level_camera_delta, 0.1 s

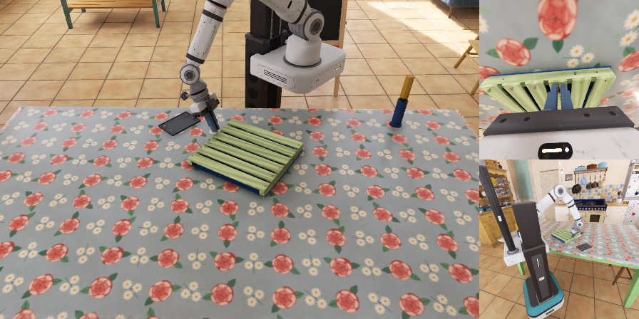R -94 853 1214, 37 90 -23, 52 0 85, 6. Base. Camera 1672, 0 64 77, 100 0 0

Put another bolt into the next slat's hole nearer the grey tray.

R500502500500500500494 B500500500
